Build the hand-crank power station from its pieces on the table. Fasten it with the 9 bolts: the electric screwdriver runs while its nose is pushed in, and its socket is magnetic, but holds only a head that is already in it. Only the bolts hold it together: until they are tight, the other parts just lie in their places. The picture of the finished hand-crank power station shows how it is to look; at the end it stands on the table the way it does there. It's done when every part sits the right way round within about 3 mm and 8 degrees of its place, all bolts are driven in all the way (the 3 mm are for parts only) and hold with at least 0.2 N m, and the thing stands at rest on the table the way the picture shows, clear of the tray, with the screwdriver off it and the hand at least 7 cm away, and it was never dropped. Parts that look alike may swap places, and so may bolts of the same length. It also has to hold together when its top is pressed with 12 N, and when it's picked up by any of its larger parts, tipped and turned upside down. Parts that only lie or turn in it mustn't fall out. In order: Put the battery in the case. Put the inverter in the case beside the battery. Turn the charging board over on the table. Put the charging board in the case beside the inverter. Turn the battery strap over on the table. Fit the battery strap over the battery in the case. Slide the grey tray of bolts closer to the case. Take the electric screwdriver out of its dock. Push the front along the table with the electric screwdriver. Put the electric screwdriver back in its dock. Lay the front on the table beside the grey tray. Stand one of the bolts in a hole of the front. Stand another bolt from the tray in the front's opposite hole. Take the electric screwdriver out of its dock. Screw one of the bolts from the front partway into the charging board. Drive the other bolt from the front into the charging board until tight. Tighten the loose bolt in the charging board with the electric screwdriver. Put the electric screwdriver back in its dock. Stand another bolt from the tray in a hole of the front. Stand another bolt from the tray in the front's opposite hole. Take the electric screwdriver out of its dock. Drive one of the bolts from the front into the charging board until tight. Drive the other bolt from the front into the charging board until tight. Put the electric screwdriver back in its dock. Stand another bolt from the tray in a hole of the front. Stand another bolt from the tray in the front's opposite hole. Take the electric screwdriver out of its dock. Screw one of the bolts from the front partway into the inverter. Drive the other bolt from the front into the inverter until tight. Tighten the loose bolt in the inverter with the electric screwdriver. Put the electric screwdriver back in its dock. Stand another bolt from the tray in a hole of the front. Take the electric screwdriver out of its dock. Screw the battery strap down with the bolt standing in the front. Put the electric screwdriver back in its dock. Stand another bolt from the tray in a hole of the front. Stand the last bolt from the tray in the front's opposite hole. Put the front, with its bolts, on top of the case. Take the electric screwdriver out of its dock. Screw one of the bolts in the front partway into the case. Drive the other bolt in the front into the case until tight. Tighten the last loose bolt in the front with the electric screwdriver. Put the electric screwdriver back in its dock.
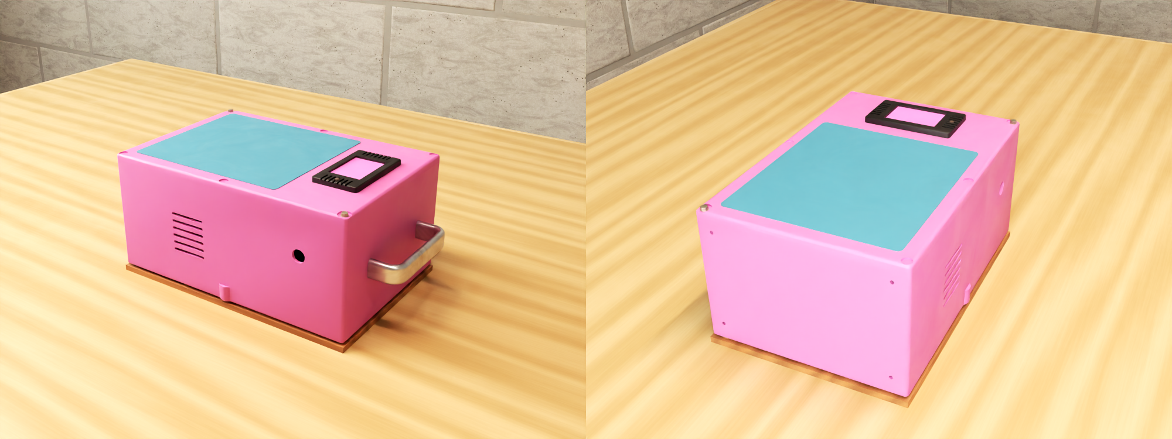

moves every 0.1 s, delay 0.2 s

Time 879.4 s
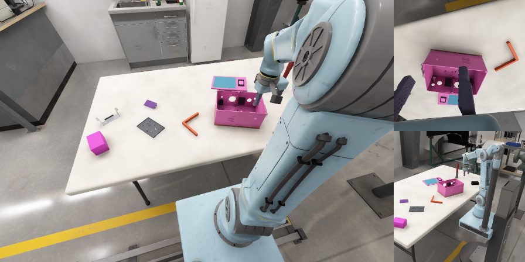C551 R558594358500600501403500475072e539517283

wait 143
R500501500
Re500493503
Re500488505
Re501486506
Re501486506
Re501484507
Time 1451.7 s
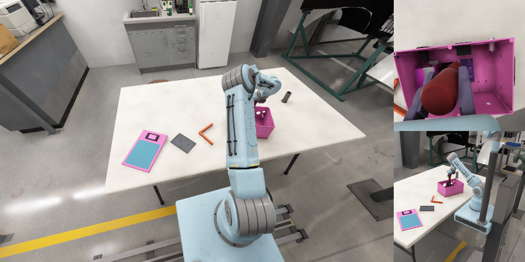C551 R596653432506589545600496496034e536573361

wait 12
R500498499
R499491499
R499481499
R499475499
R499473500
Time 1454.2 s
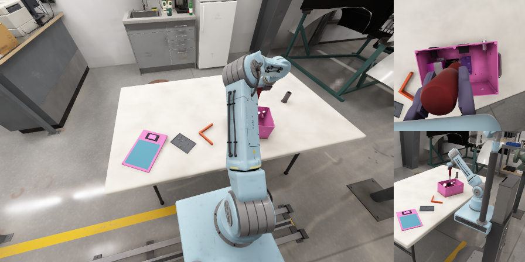C551 R595628432506589544600496496034e535562355

R465497525495494502500
R463498526494494502500
R469499522495495501500
R478499516497496501500
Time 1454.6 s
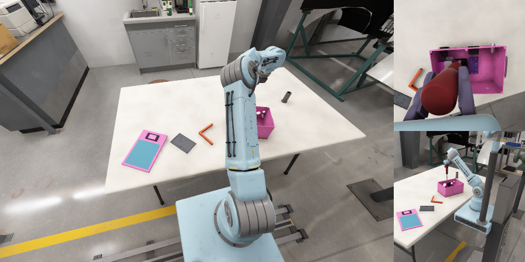C551 R584624441501592538600498503034e533568359

R489498508
hold
hold
hold
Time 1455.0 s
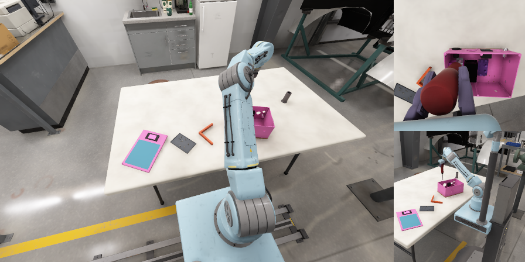C551 R576624447498594534600499508034e533571360

R500499500
B500499500
B499495500
B499487500
B500479500
B500471500
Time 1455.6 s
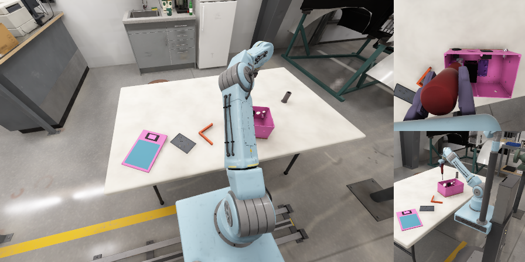C551 R576624447498594535600499508034e535571361

B499465500
B498458500
B498453500
B499448500
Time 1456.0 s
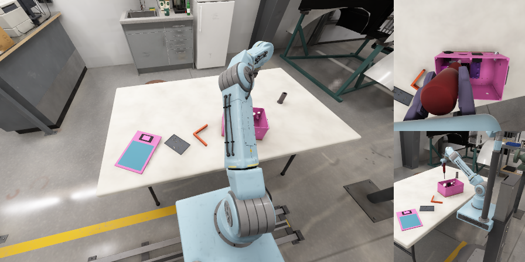C551 R576624447498594535600499508034e536571361

B499443500
B498439500
B498435501
B498432501
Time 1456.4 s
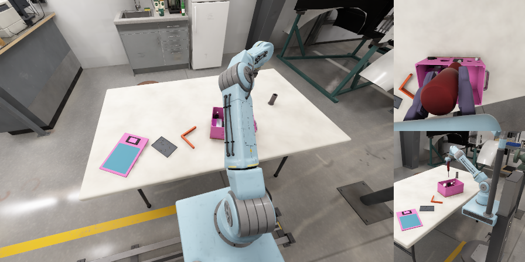C551 R576624447498594535600499508034e537571361

B498431500
B498431500
B498431500
B498432500
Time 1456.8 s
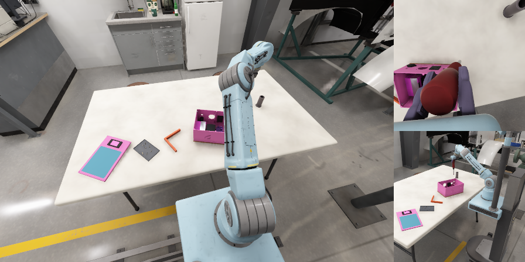C551 R576624447498594535600499508034e537571361

B498433500
B498436500
B498438500
B498443501
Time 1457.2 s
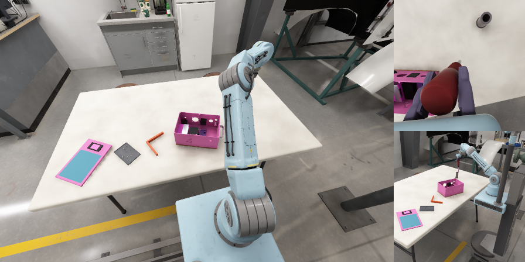C551 R576624447498594535600499508034e537571361

B499448501
B499454500
B498459500
B499466500
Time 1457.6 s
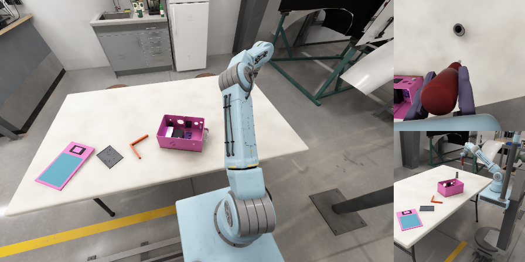C551 R576624447498594535600499508034e536571361

B500473500
B499480500
B499487500
hold
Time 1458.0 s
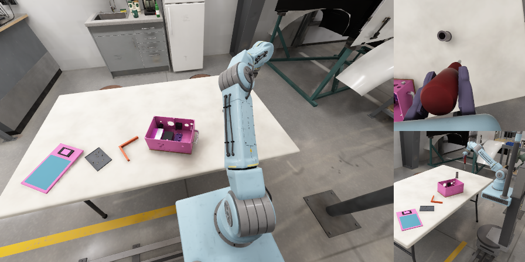C551 R576624447498594535600499508034e534571360

hold
hold
hold
hold
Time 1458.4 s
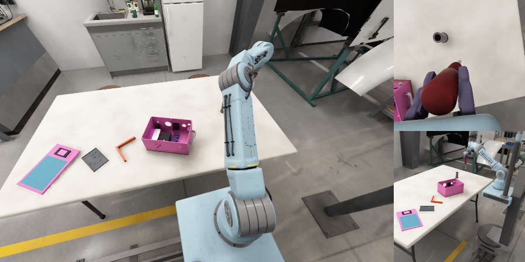C551 R576624447498594535600499508034e534571360

hold
hold
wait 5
R498500501
R492502507501500500500
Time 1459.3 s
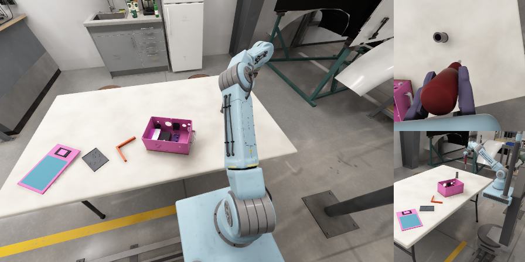C551 R576624447498594535600499508034e533571360

R484505514503500500500
R475509521504500501500
R471511526505500501500
R470511528506500500500
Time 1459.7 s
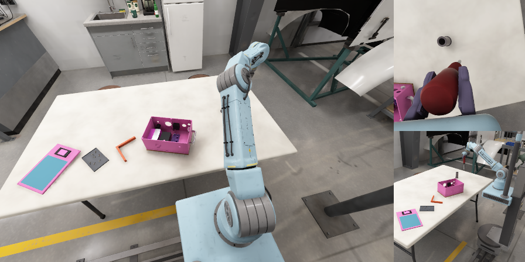C551 R569627453498593538600499508034e531575362

R472511525505500500500
R480511517504500501500
R489511510
R496506504
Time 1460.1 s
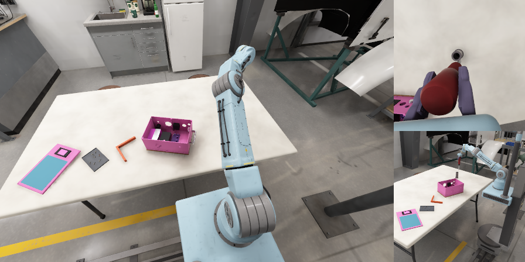C551 R558632463497590544600499508034e529582365

hold
hold
hold
hold
hold
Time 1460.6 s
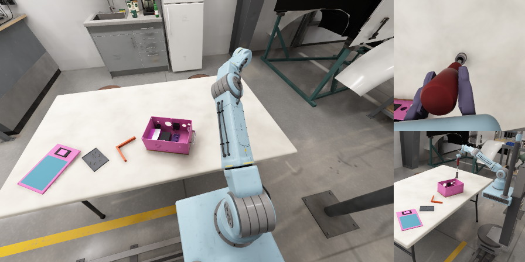C551 R557634464497589545600499508034e528584366

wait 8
R499501499
R499507499
R499512499
R500518499
R500520500
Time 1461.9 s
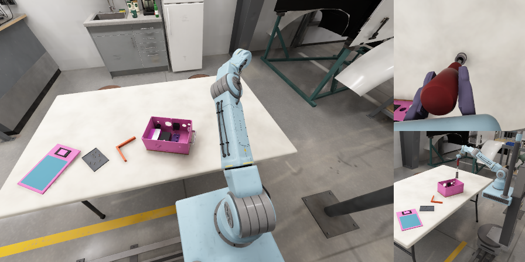C551 R557637464497589545600499508034e528585366

R500522500
R500523501
R499524500
R500524500
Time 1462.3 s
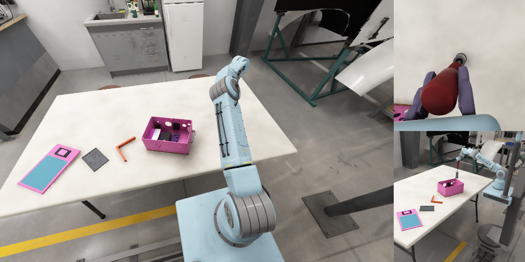C551 R557646464497589545600499508034e527589367

R500521500
R501517499
R500508499
hold
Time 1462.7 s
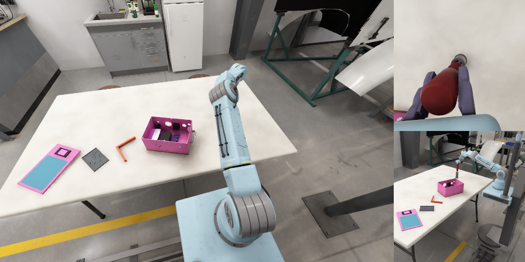C551 R557657464497589545600499508034e527593368

R500498500
hold
hold
hold
hold
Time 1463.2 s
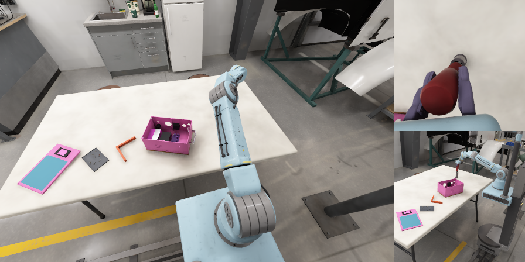C551 R557657464497589545600499508034e527593368

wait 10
R500500500
R500502500
R500504500
R500504500
R500503500
R500503499
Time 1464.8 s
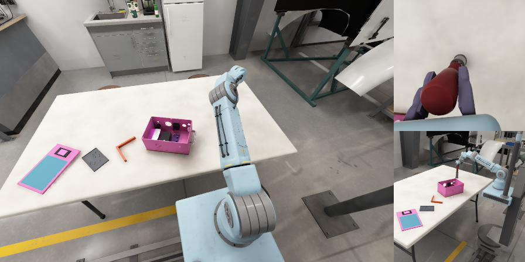C551 R557658465497589545600499508034e527594369

R500503499
R500503500
R500503500
R500504499
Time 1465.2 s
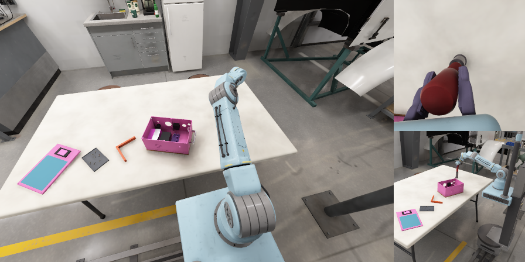C551 R557660465497589545600499508034e527595369

R500499500
hold
hold
hold
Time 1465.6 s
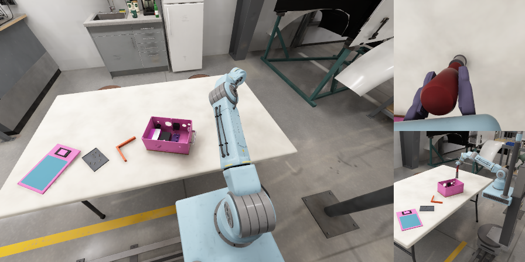C551 R557660465497589545600499508034e527595369

hold
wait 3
R500500500500500500515
R500500500500500500514
hold
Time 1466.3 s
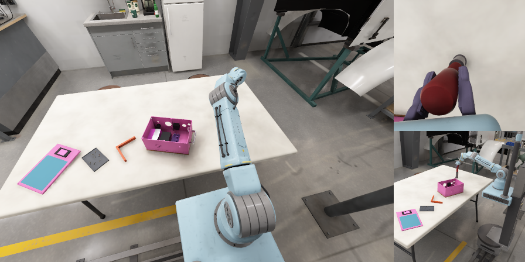C551 R557660465497589545600499508035e527595369

hold
hold
R501500500
R503499499
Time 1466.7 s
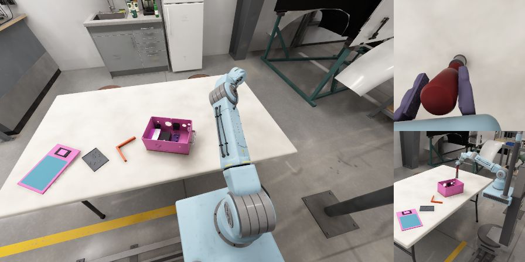C551 R557660465497589545600499508048e527595369

R503495498
R502490496
R500486495
R500484495
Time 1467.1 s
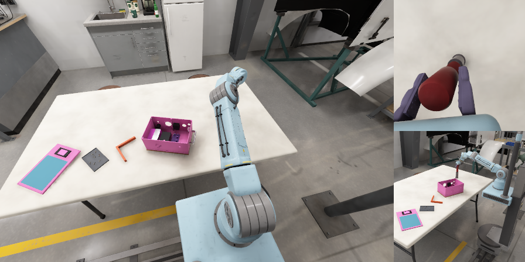C551 R558658464497589545600499508048e527593368

R500480495
R500477494
R501476494
R501478494
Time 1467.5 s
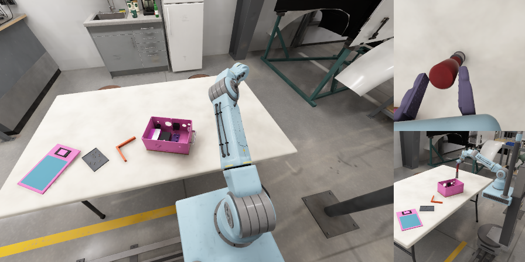C551 R558650461497589545600499508048e526586366

R501487496
hold
hold
hold
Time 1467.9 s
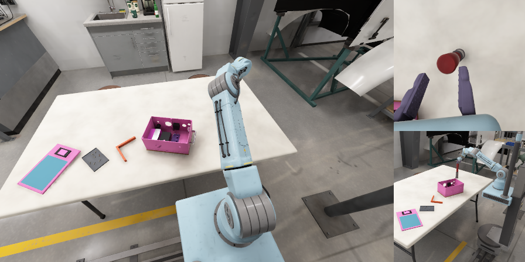C551 R558643460497589545600499508048e525582365

hold
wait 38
R498500498500498500496
R493501492498492499500
R486501486496485497491
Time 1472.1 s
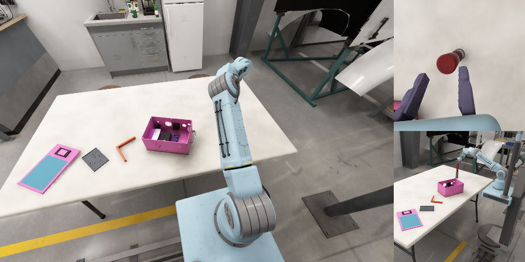C551 R558644459497589545600499509047e525582365

R480500480495478495500
R476500476494473495493
R474500474494470496500
R474501472494469497493
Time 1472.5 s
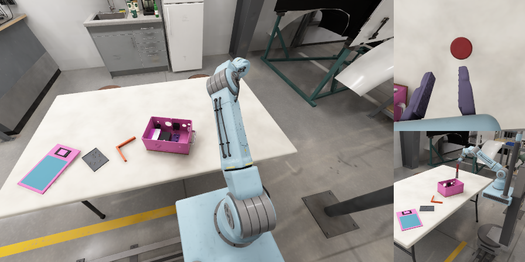C551 R550644452490593536592495539033e523575362

R474501472495469498500
R474501473496469500494
R474501473497468501500
R475500472498469502494
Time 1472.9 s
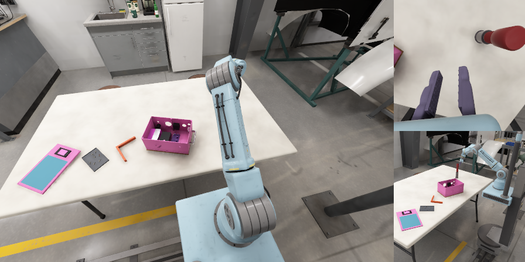C551 R539644440479595523565496576020e522567357

R476500473499470502500
R478500476499472503496
R482499481499477503500
R487499487500485503500
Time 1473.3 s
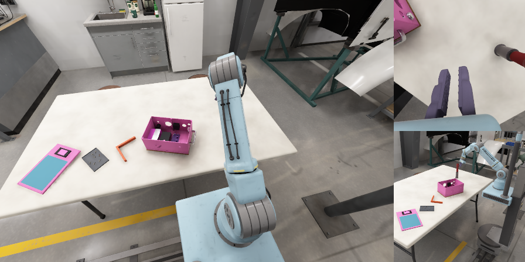C551 R528645429469595510525498597011e523561353

R494500494500493501500
hold
R500500500
hold
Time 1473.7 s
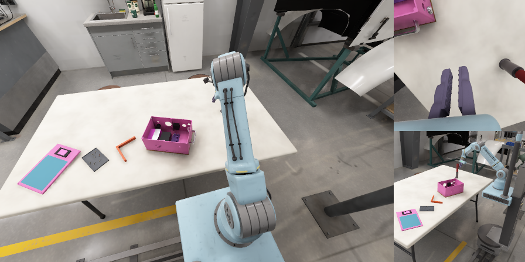C551 R525645425466594505511499599011e524559352

hold
B500502500
B500507500
B501514500
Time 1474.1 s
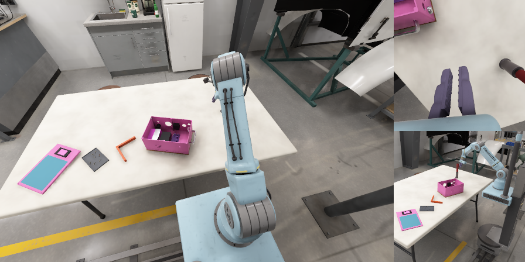C551 R525644425466594505512499599011e524559352

B501522500
B501530499
B501536499
B501542499
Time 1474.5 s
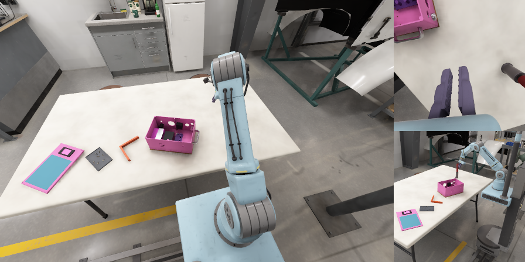C551 R525644425466594505512499599011e523559353

B501547499
B502552499
B502557499
B501562499
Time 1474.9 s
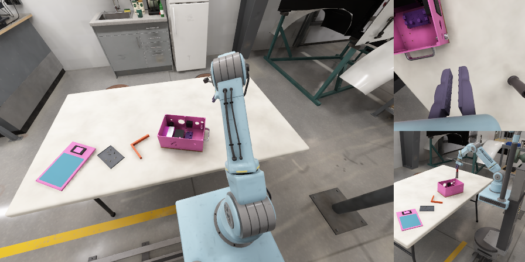C551 R525644425466594505512499599011e524559353

B502565499
B502567499
B501568499
B502570499
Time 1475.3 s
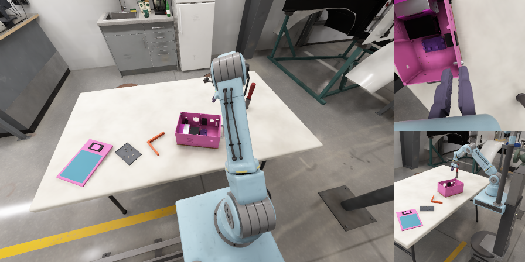C551 R525645425466594505512499599011e527559353

B502570499
B501570499
B501569499
B502567499
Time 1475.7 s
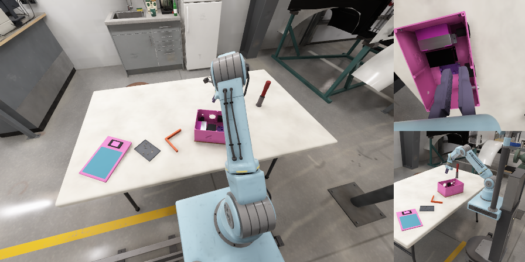C551 R525644425466594505512499599011e527559353

B502564499
B501560499
B501555499
B501550499
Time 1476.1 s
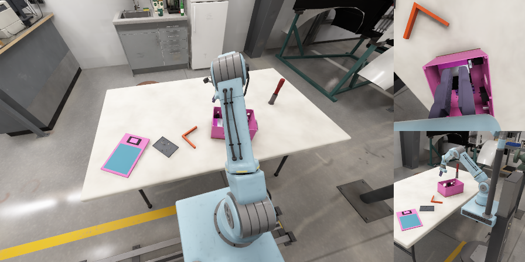C551 R525644425467594505512499599011e524559352

B500545499
B500540500
B501534500
B501527499
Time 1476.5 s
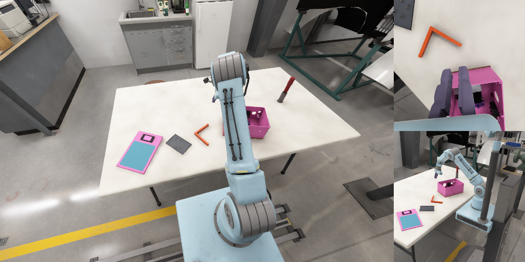C551 R525644425466594505512499599011e524559353

B500520499
R501500500 B500513500
hold
hold
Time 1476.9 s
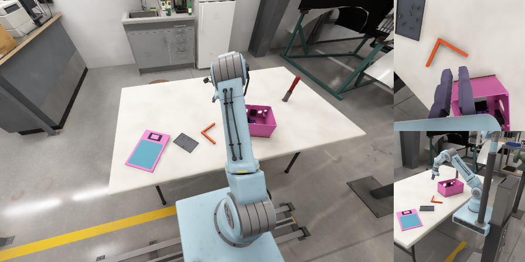C551 R525644425467594505512499599011e524559353

hold
hold
hold
hold
